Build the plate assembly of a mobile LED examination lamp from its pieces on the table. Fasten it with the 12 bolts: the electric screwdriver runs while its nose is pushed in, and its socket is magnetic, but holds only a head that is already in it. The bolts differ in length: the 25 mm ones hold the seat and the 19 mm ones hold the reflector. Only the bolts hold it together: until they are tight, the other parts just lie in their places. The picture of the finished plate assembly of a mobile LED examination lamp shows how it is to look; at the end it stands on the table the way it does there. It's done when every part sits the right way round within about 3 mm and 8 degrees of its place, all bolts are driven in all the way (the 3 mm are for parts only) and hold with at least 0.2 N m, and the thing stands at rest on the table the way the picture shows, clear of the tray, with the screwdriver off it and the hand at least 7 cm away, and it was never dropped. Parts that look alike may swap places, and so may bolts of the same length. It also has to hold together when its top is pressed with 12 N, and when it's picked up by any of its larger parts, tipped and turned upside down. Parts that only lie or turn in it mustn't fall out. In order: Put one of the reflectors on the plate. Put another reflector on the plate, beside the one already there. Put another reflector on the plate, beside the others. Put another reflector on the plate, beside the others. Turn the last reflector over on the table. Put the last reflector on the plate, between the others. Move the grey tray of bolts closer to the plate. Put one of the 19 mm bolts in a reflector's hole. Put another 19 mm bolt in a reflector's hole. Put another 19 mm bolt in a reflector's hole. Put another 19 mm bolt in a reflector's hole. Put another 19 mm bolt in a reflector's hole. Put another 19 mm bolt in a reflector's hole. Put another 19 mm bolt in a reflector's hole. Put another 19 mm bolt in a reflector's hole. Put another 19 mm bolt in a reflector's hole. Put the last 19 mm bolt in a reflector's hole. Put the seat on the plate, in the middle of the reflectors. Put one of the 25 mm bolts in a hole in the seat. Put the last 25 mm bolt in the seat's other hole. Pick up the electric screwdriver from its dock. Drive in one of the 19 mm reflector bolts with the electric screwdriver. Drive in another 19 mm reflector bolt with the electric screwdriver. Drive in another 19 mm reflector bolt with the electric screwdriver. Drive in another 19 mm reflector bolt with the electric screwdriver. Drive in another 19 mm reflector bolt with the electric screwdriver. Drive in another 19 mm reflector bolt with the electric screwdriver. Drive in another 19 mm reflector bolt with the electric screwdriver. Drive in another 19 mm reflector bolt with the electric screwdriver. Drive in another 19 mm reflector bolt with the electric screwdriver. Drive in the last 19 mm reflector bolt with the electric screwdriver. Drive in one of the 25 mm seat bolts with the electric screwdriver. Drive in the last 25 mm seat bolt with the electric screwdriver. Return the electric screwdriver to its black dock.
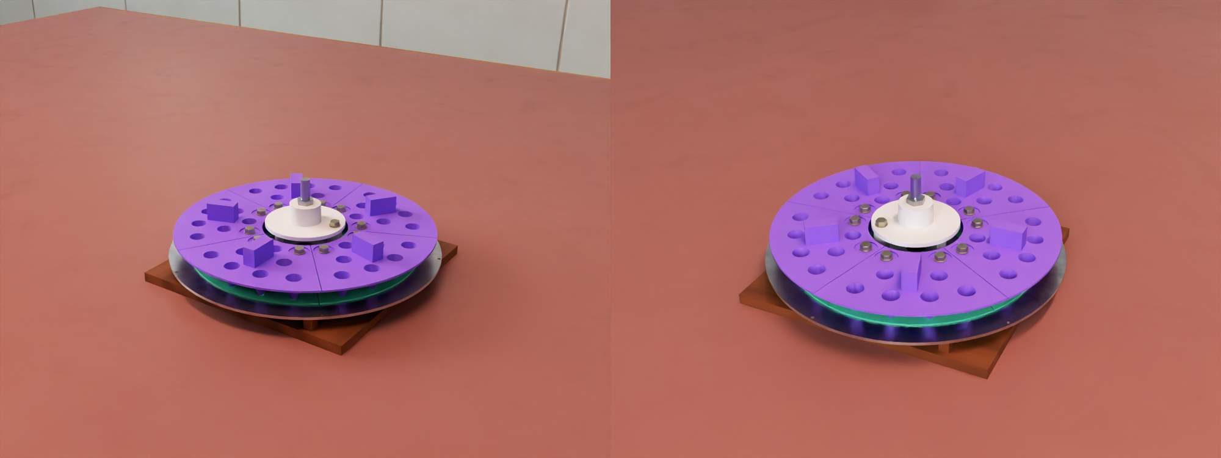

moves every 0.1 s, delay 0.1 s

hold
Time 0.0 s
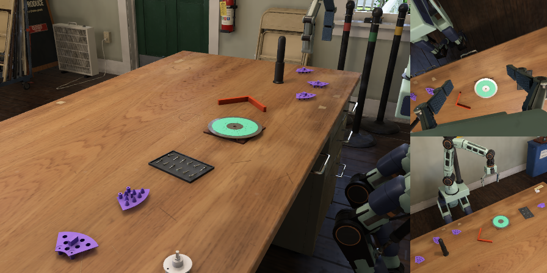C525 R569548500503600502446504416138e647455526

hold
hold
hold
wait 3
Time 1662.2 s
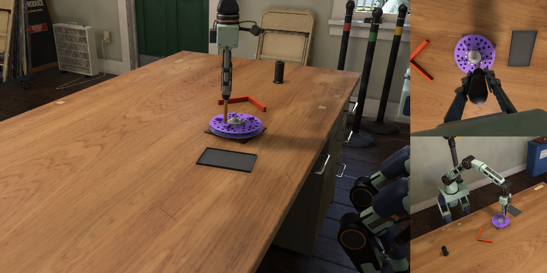C525 R514585533501600501496501400032e597486532

hold
hold
hold
hold
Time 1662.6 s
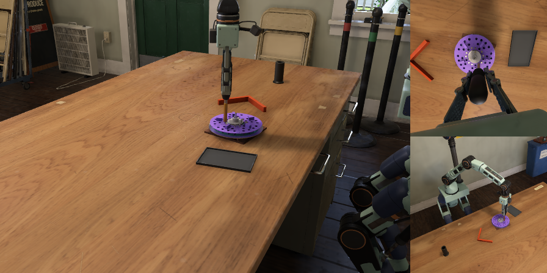C525 R514585533501600501496501400032e597486532

hold
hold
hold
hold
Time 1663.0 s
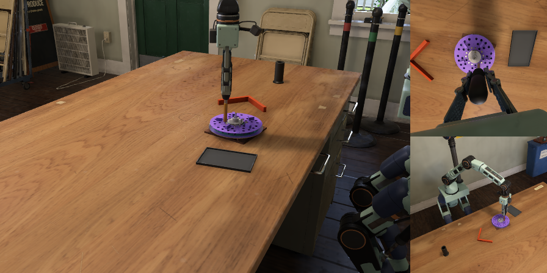C525 R514585533501600501496501400032e597486532

hold
hold
hold
hold
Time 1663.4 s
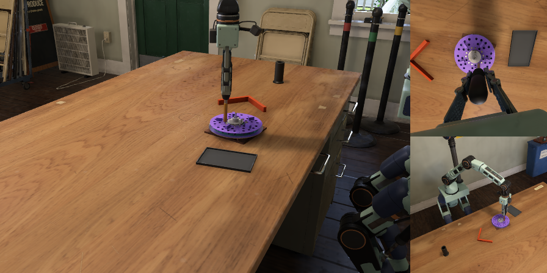C525 R514585533501600501496501400032e597486532

hold
hold
hold
hold
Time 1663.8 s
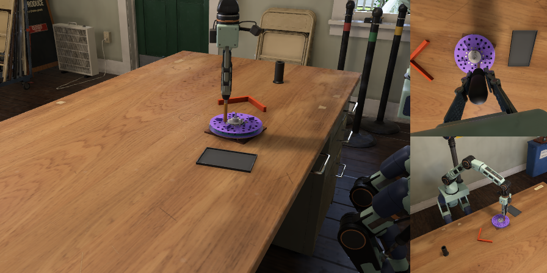C525 R514585533501600501496501400032e597486532

hold
hold
hold
hold
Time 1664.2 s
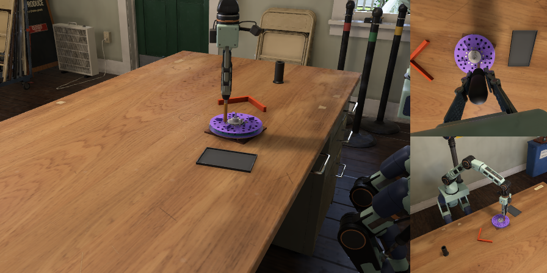C525 R514585533501600501496501400032e597486532

hold
hold
hold
hold
